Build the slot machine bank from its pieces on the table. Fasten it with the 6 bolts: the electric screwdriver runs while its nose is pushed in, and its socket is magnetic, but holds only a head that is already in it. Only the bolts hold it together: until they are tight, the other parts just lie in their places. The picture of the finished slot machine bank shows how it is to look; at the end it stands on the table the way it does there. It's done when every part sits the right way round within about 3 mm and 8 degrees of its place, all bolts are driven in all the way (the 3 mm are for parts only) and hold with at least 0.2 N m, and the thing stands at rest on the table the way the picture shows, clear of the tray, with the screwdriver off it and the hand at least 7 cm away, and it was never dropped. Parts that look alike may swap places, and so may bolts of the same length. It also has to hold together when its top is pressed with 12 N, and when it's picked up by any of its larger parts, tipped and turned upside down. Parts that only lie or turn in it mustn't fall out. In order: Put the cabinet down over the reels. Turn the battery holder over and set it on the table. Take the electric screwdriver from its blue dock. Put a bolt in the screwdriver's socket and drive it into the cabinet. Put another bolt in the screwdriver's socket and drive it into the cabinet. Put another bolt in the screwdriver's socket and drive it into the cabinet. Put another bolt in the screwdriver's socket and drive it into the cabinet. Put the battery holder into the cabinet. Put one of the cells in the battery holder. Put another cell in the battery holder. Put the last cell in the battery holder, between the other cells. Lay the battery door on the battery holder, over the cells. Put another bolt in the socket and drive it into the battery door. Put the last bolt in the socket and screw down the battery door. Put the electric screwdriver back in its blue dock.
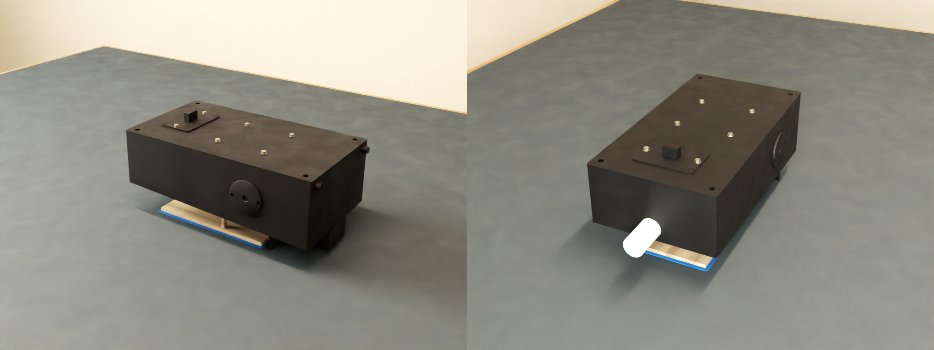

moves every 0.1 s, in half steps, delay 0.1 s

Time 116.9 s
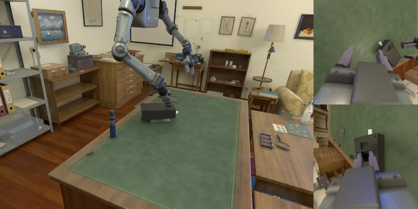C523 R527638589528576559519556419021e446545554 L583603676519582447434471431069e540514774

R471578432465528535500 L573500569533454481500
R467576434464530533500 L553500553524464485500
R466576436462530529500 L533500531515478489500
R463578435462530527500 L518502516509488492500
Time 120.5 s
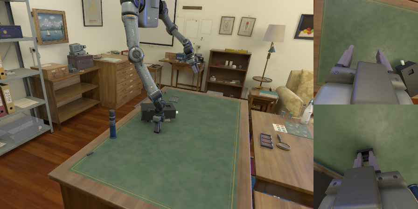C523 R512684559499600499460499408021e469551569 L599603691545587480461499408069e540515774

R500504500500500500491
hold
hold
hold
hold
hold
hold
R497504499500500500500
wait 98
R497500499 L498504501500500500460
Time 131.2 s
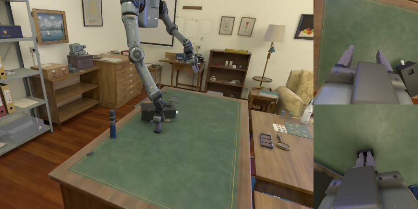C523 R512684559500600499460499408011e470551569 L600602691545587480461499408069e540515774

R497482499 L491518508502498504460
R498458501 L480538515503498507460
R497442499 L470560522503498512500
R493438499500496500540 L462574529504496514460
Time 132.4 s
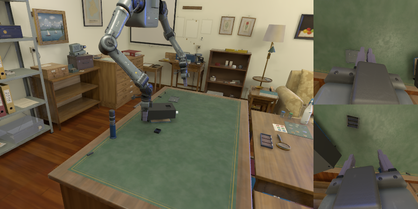C523 R486653551500600499499499400070e430534546 L578645709520598491469498405010e533528767

R416450473500462500500 L458582533505496517500
R416450473502462499500 L460580533507494517500
R416450473503462501500 L461576532506496515500
R418450472500464500500 L466566528506496513500
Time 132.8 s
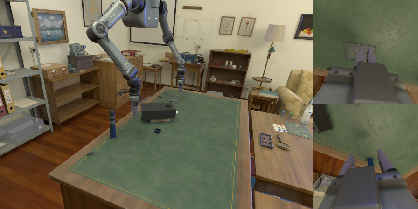C523 R467642546500600499529499404070e419516534 L569663716507600496472498404010e531536758

R419452474500464500500 L476546521504498509500
R417450475500462500500 L486526513502498506500
R419450474500462500500 L492514508503498503500
R419456474500464500500 L495508504
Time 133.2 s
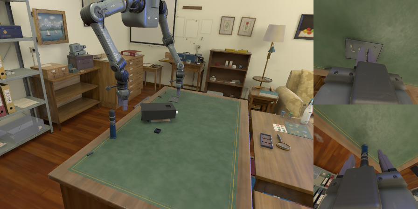C523 R448630540501600499555499416070e418495524 L564672721501600499474499403010e531541751

R426474475500468500500 L499504503501500502500
R439494480500472500500 L499502503
R465512489500484500500
R489522496
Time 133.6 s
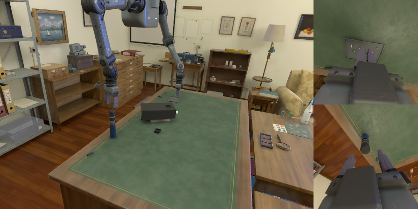C523 R433626535501600499573499431070e422482519 L564673721500600500474500403010e531542750

R501520502
R501512502
R501506497
hold
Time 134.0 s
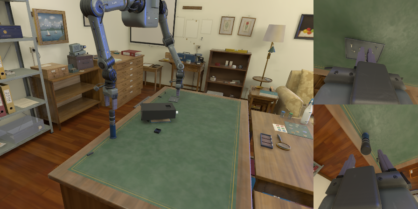C523 R432630535501600499573499431070e419486521 L564673721500600500474500403010e531542750

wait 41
R500502500
R501516502
R501534502
R500550504
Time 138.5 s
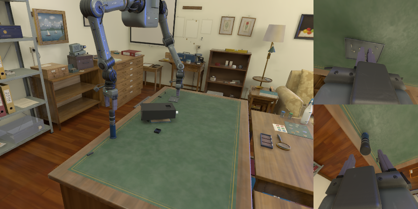C523 R433631534501600499573499431070e418488522 L564673721500600500474500403010e531542750

R503560501
R503564501
R503562503
R502550504
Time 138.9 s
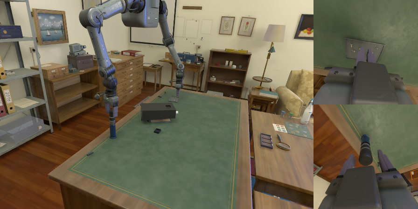C523 R433644535501600499573499431070e414501529 L564673721500600500474500403010e531542750

R501536502
R502524499
R500518500
R500512500
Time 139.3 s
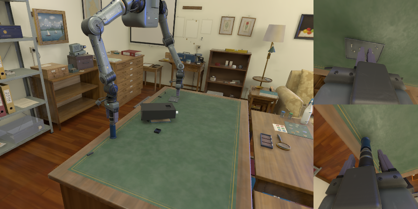C523 R433653536501600499573499431070e414510534 L564673721500600500474500403010e531542750

hold
hold
R500500500500500500460
R500500500500500500460
R500500500500500500460
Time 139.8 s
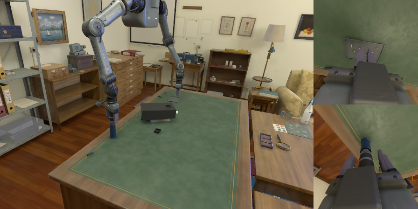C523 R433654536501600499573499431070e414512535 L564673721500600500474500403010e531542750

hold
R500500500500500500460
R500500500500500500460
R500500500500500500490
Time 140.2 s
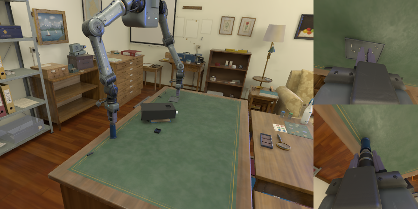C523 R433654536501600499573499431037e414512535 L564673721500600500474500403010e531542750

R500500500500500500490
R500500500500500500490
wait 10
R500492500
R500480500
R499464498
R499446498
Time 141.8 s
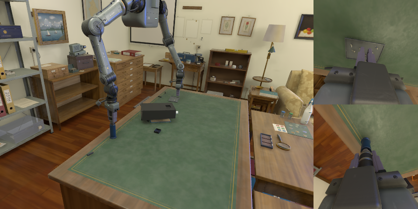C523 R433653536500600499573499431037e414510534 L564673721500600500474500403010e531542750

R499432498
R502422499
R502418499
R500418500
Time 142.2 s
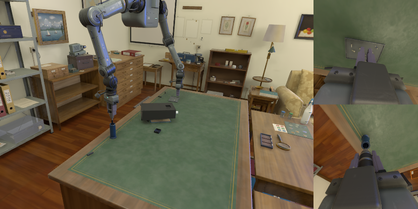C523 R433638535501600499573499431037e415495526 L564673721500600500474500403010e531542750

R500428500
R500450500
R499470503
R501482502
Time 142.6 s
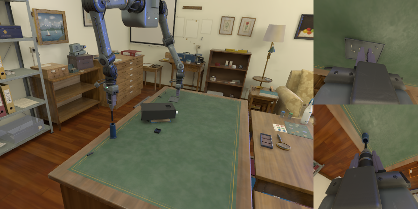C523 R433623535501600499573499431037e423480518 L564673721500600500474500403010e531542750

R499490498
R497494499
R498496501
hold
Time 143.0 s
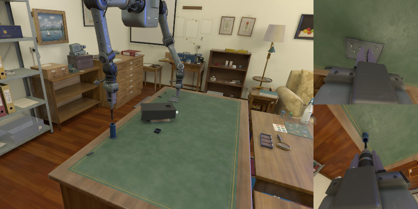C523 R433621535501600499573499431037e425477517 L564673721500600500474500403010e531542750

hold
hold
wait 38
L500502500500510500500e511496500
L497502499500522500500
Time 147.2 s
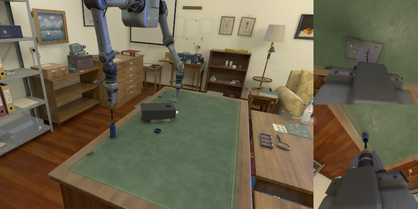C523 R433621536501600499573499431037e425477517 L564673721500600500473500404010e531542750

L496504502498536501500
L493506503498548501500
L494506502498554501500
L493506503498558501500
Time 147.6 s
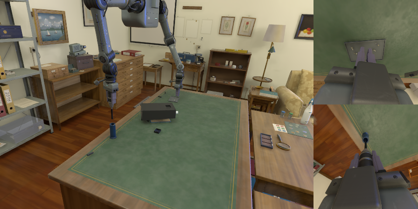C523 R433621536501600499573499431037e425477517 L563674722499600499445499416010e534540750

L494506501497558499500
L494506501498558501500
L494506502498558501500
L493506503496556500500
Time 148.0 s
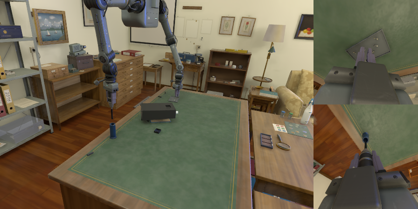C523 R433621536501600499573499431037e425477517 L562676722498600498414497449010e537539749

L491506504497556499500
L494506502497558499500
L494506502498558501500
L493506503497558499500
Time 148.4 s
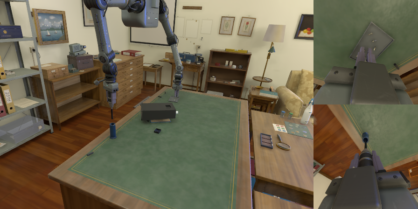C523 R433621536501600499573499431037e425477517 L560677723497600496400497492010e540539748

L492506501496558500500
L493506503496558500500e519496488
L496506502497554497500
L496506502497552497500
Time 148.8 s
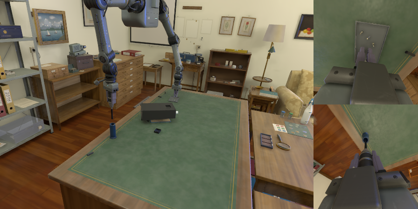C523 R433621536501600499573499431037e425477517 L559679724496600494407498536010e544538746

L494504501497538499500
L497502499498522501500
L498502501500514500500
L500500500500508500500
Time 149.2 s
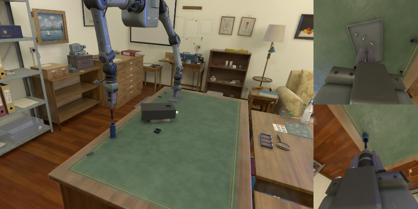C523 R433621536501600499573499431037e425477517 L558679724495600494419500559010e545538744

L500500500
L500500500500502500500
hold
hold
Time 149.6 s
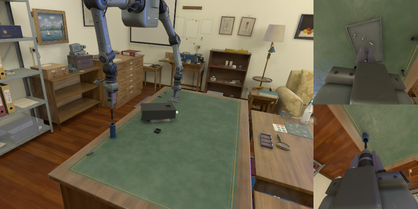C523 R433621536501600499573499431037e425477517 L558680724495600494421500561010e546538744

hold
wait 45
L500506500
L499518498
L498524496
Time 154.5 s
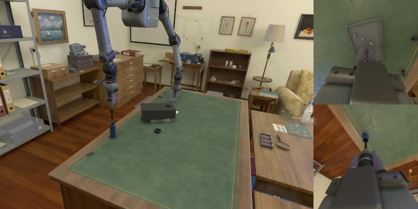C523 R433621536501600499573499431037e425477517 L559681725495600494421500561010e546538743

L500520496
L502512499
L501508502
L500506500
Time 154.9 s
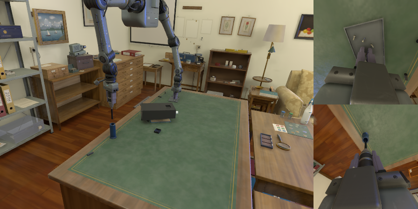C523 R433621536501600499573499431037e425477517 L559684724495600494421500561010e544542737

L500504500
L500504500
hold
L498502501500500500490
hold
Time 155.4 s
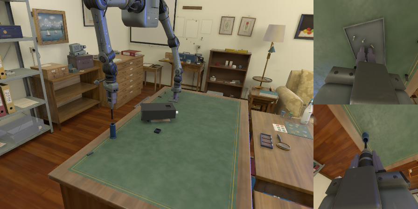C523 R433621536501600499573499431037e425477517 L559685724495600494421500561010e543543736

hold
hold
hold
hold
hold
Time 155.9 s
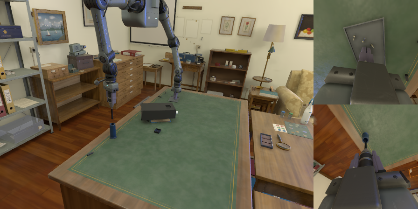C523 R433621536501600499573499431037e425477517 L559685724495600494421500561002e543543736

hold
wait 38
R500498500
R510496513503500497500 L498486501
R526496530506498493500 L499464498
